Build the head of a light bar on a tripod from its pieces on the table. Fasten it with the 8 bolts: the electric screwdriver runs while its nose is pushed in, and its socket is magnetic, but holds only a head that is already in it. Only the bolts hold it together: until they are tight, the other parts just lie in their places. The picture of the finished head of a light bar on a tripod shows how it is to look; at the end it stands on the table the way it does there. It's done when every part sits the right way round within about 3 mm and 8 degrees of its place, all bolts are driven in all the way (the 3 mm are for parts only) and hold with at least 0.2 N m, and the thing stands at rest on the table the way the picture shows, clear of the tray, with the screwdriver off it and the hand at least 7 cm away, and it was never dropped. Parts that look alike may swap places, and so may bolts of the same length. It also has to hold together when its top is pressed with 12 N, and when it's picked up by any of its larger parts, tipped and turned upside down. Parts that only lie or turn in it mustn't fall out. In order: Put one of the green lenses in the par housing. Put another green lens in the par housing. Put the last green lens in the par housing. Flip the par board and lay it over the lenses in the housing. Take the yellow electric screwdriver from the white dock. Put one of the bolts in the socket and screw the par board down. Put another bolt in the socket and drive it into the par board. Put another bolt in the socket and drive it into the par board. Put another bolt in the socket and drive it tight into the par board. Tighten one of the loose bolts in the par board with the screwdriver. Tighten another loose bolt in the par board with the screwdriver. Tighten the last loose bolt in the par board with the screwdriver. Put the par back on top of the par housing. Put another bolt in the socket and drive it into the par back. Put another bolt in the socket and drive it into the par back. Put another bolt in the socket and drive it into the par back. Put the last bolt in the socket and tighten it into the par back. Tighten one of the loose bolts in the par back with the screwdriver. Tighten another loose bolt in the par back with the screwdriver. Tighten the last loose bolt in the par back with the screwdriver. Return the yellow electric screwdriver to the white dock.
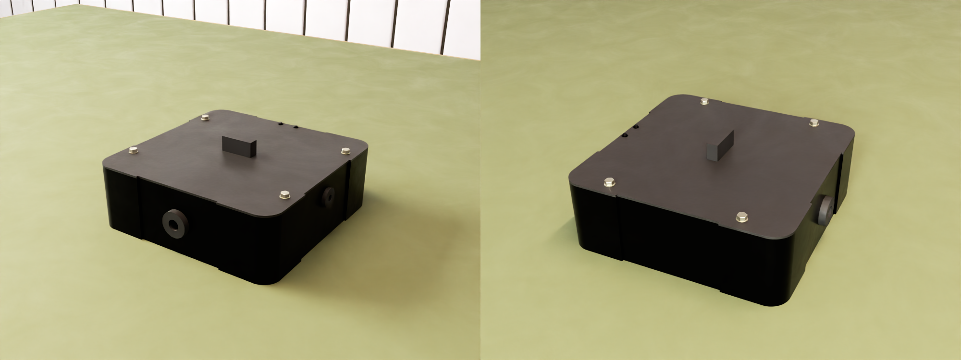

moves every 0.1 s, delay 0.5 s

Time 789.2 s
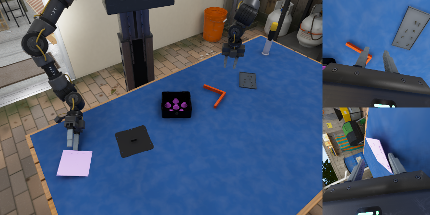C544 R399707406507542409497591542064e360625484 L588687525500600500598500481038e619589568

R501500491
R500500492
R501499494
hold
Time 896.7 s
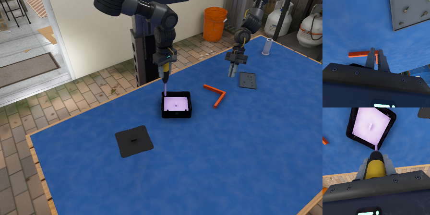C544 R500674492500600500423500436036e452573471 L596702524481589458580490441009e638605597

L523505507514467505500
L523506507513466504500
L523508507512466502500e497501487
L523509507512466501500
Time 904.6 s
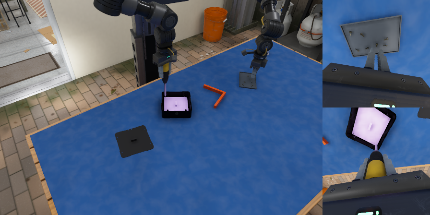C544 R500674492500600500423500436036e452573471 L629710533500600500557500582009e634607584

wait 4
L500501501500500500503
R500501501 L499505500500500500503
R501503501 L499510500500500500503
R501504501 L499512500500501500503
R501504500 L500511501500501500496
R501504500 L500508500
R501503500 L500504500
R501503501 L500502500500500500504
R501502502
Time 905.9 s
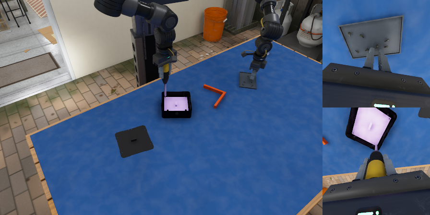C544 R500676492500600500423500436036e453574471 L628714533499600500557500582013e633609583

R500502502
R499502501500500499500
R498502500
R497502498
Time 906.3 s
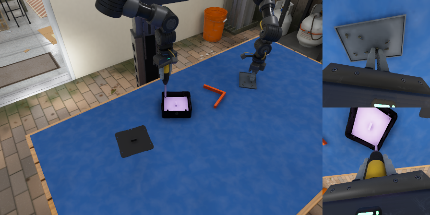C544 R500677492499600500423499436036e453575471 L628716533499600500558500582006e633611583

R498502498
R499502498
R500502499
R501502499
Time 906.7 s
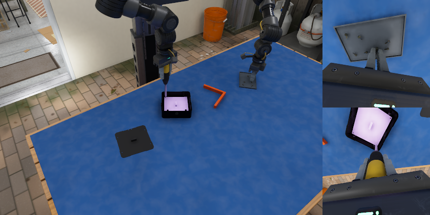C544 R500677492500600500423500436036e453575471 L628716533499600500558500582006e633611583

R500502500
R499502501
hold
hold
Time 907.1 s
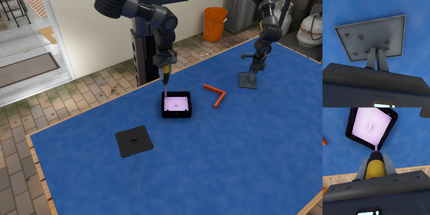C544 R500677492500600500423500436036e452575471 L628716533499600500558500582006e633611583

hold
hold
hold
hold
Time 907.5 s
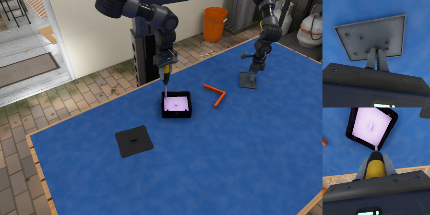C544 R500677492500600500423500436036e453575471 L628716533499600500558500582006e633611583

hold
R498502499
R497502498
R497502497
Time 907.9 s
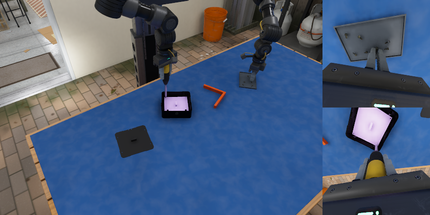C544 R500677492500600500423500436036e453576471 L628716533499600500558500582006e633611583

R498502499
hold
R499502502
R498502503
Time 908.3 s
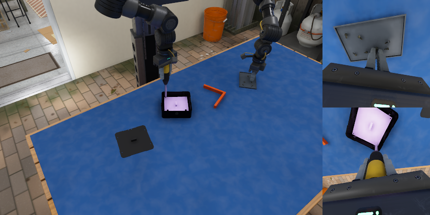C544 R500677492501600500423501436036e452576471 L628716533499600500558500582006e633611583

R497502502
R496502501
R496502499
R497502499
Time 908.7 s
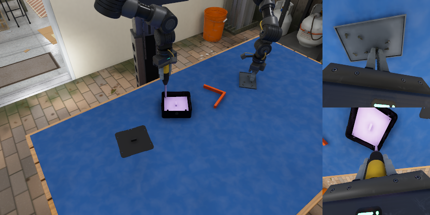C544 R500677492500600499423500437036e452575471 L628716533499600500558500582006e633611583

R498502499
R500502499
R501502500
R501502501
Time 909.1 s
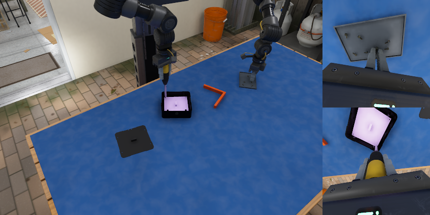C544 R499677492501600499423500436036e452575471 L628716533499600500558500582006e633611583

R500502502
R499502502
hold
hold
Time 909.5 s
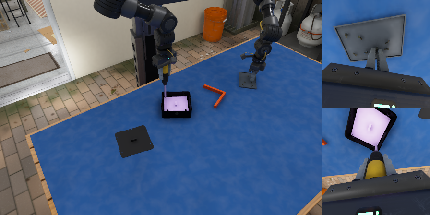C544 R500677491500600499423500436036e452575471 L628716533499600500558500582006e633611583

hold
hold
hold
hold
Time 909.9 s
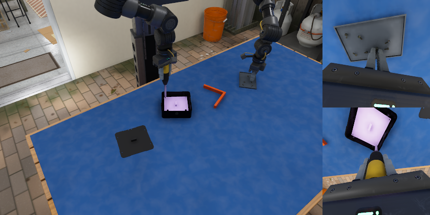C544 R500677492500600499423499437036e452575471 L628716533499600500558500582006e633611583

hold
R499501501
R500500501
R500498501
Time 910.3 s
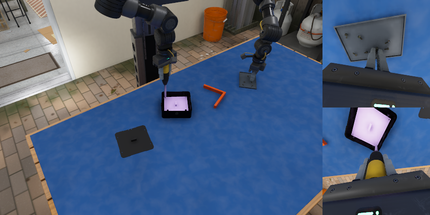C544 R500677492500600499423499437036e453575471 L628716533499600500558500582006e633611583

R500496501
R500494501
R500493500
R500494500e501493500
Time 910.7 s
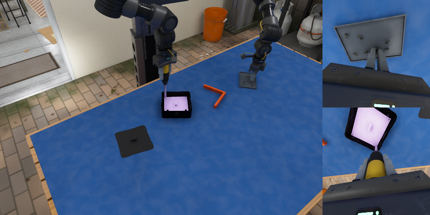C544 R500676492500600499423499436036e453575471 L628716533499600500558500582006e633611583

hold
hold
hold
hold
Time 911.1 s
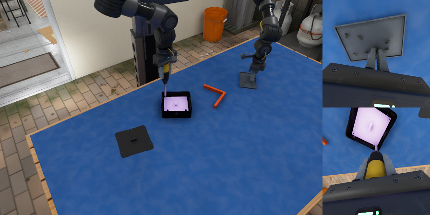C544 R500675492500600500423500436036e452574471 L628716533499600500558500582006e633611583

hold
hold
hold
hold
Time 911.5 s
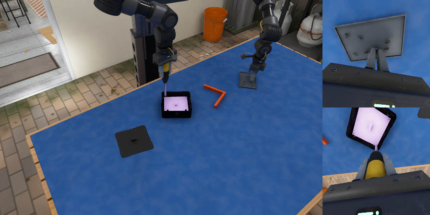C544 R500674492500600500423500436036e453573471 L628716533499600500558500582006e633610582

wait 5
R499499500
R499501501
R498504501
R499505501
R500504500
R501504500
R502504500
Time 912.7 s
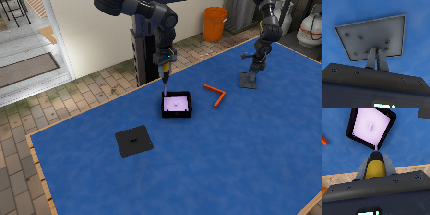C544 R500675492500600500423500436036e452573471 L628716533499600500558500582006e633610582

R502502501
hold
R500500502
R499500502
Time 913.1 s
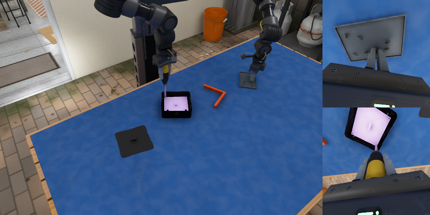C544 R500677492500600500423500436036e453575471 L628716533499600500558500582006e633610582

R498499501
R497499499
R498500498
R500500498
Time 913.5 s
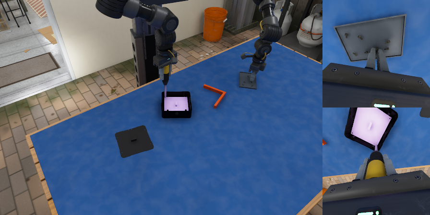C544 R500677492499600499423499437036e454576471 L628716533499600500558500582006e633610582

R501500499
hold
R501500500
R501500501
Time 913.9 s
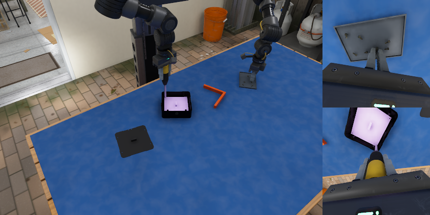C544 R499677492501600500423500436036e452576471 L628716533499600500558500582006e633610582

hold
hold
hold
hold
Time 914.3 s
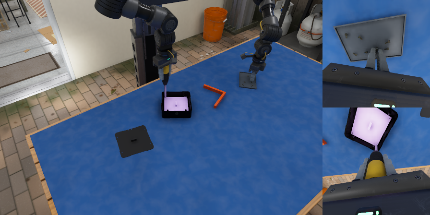C544 R500677492500600500423500436036e453576471 L628716533499600500558500582006e633610582

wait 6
R500501500
R500503500
R499505500 L500501499500499499500
R499505500
hold
L500501500
L500501500500500500493
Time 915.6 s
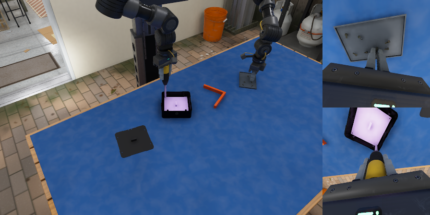C544 R500678492499600499423499436036e453576471 L628716533499600500558500582006e633610582

hold
hold
hold
hold
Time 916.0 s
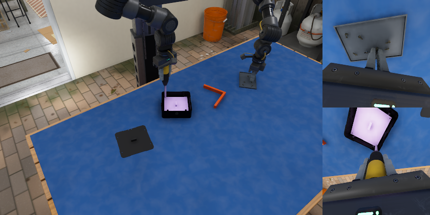C544 R500678492500600499423500436036e453576471 L628716533500600500557500582006e632611582

hold
hold
hold
hold
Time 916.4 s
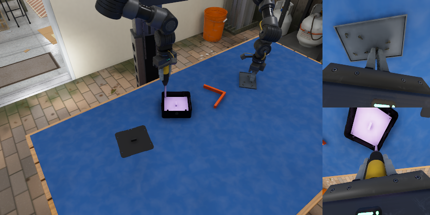C544 R500678492500600499423500436036e453576471 L628716533500600500557500582006e632611582

hold
hold
hold
hold
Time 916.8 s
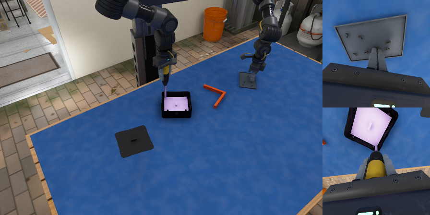C544 R500678492500600499423500436036e453577471 L628716533500600500557500582002e632611582

hold
hold
hold
hold
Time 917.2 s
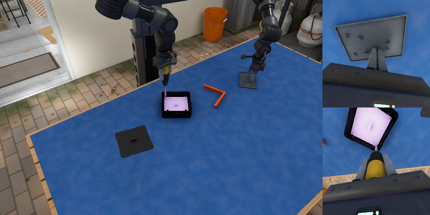C544 R500678492500600499423500436036e453577471 L628716533500600500557500582002e632611582

R500500499
R500498499
hold
hold
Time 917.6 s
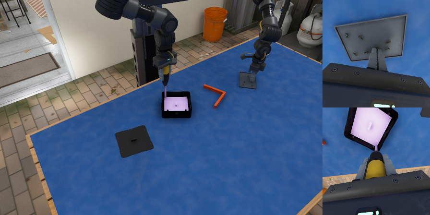C544 R500678492500600499423500436036e453577471 L628716533500600500557500582002e632611582

hold
hold
hold
R500497500 L501498501
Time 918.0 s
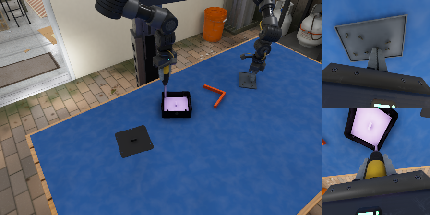C544 R500678492500600500423500436036e453576471 L628716533500600500557500582002e632611582

R500493500 L501493501
R500492501 L500488500
R500494501 L500486500
L500489500
hold
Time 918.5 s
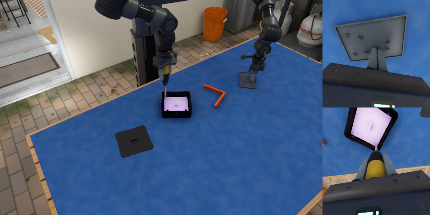C544 R500678492500600500423500436036e453576471 L628716533500600500557500582002e632611582

L500499499
hold
hold
hold
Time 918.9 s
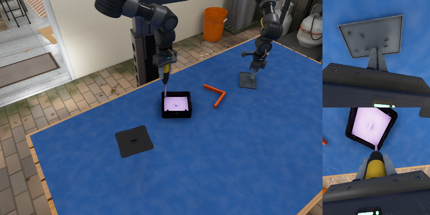C544 R500676492500600499423500436036e453575471 L629711533500600500557500582002e634608584

hold
hold
hold
hold
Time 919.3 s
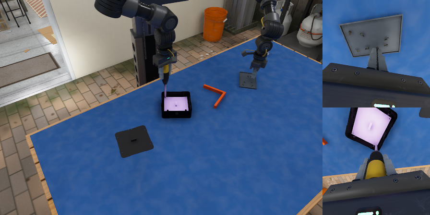C544 R500676492500600500423500436036e453575471 L629711533500600500557500582002e634608584

R500497501
R501483500 L498499500499503501500
R501465499 L495497499498506501500
R501464499e497470501 L491496497497511501500
R501474501 L487494496495517501500e505494504
R506482504 L483492494493523502500
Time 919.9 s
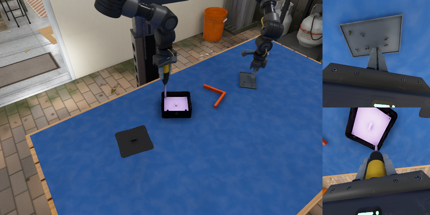C544 R500676492500600500423500436036e453575471 L629711533500600500557500582002e634608584

R515481506 L480490492491528502500
R527486510 L476491492490532501500
R537491513 L476490492489533500500
R543495516 L476491492489533499500
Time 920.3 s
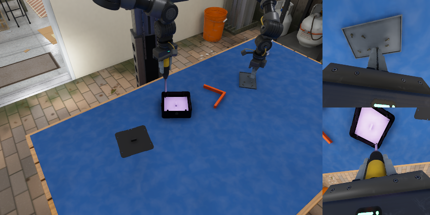C544 R500665492500600499423500436036e452565471 L626710532499600497566503575002e635607585

R544497516 L474493491488533498500
R541498515 L474494491487533497500
R538498514 L474495491487533496500e501498506
R530497511 L474496492486533494500
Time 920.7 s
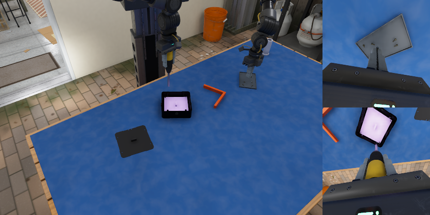C544 R510659495500600500423500436036e461562474 L616705529493598484593512535002e637604589

R520497507 L475497492486532493500
R510498503 L475499493485531492500
L475498490485530492500
L474498491484530491500
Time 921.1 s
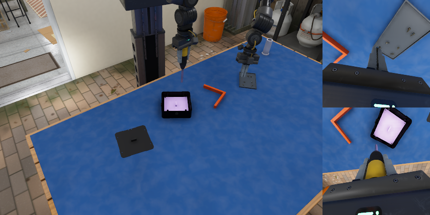C544 R528658502500600500423500436036e476563482 L606703525486595472599510486002e638604592

L474498491484530489500
L475498493483529488500e498507500
L475498492483529487500
L475498492482528487500
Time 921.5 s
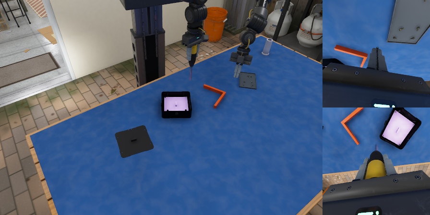C544 R533658504500600499423500436036e481563486 L597702522482590461586495449002e637606594

L474498492482527486500
L476498492482526485500
L476498492481525484500
L476498493481524483500
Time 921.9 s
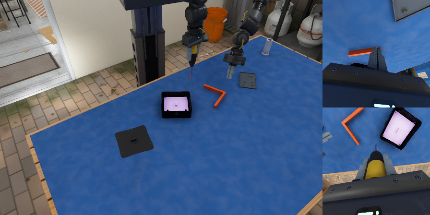C544 R533658503500600500423500436036e481563485 L587702518476583450555469422002e636609594

L476498493480524482500
L475498493480523481500e491514494
L476498493480522481500
L475496492479521480500
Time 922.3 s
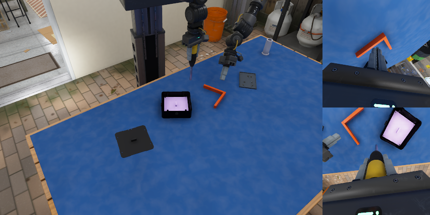C544 R533658503500600500423500436036e481563485 L576701515471574440513441421002e634614594

L475497492479520479500
L476498492479519478500
L476498491478518478500
L475498492478517478500
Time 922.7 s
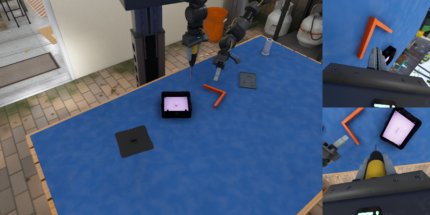C544 R533658503500600500423500436036e481563485 L566700512467564430472423443002e630620592

L475497492478516477500e484518489
L476498493478514476500
L476497493477513476500
L476498494478512476500
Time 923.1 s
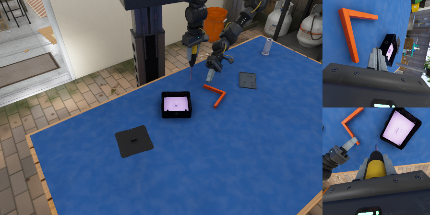C544 R533658503500600500423500436036e481563485 L556699508463552423437425479002e625628589

L476497494478511476500
L480497494481509479500
L483499496485507483500e486510490
L488499497489505488500
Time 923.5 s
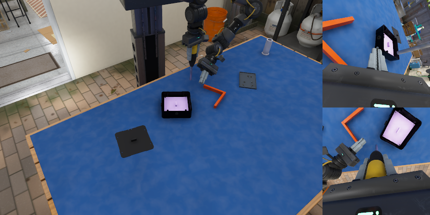C544 R533658503500600500423500436036e481563485 L545698505461537416413454520002e617636585

L493499498492502492500
L497499499496501496500
L499499500
hold
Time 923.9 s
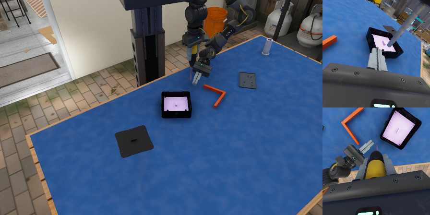C544 R533658503500600499423500436036e481563485 L537697502459527413409487539002e610642582

hold
hold
hold
hold
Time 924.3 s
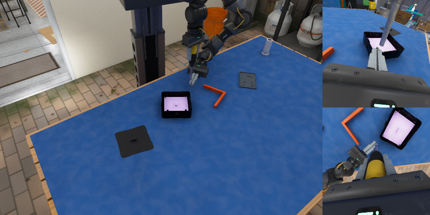C544 R533658503500600500423500436036e481563485 L534697502458523412410500543002e608643580

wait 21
R500499499
R501500497501500500500
R501502496502500499500
R502504494502500499500
R502505494
R501505497501500500500
R500504500
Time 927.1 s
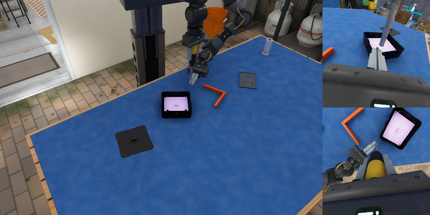C544 R534658503500600501423500436036e481563485 L534697502458523412410500543002e608643580

R500503501
R500504501
R500504500
R499504499501500499500 L499497500499500500500
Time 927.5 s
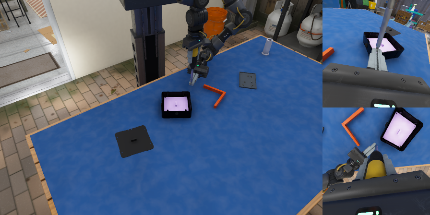C544 R534660501501600502423502437036e480565485 L534697502458523412410500543002e608643580

R497504495504500497500
R496504492507500496500
R495504490508500495500
R495504490508500495500
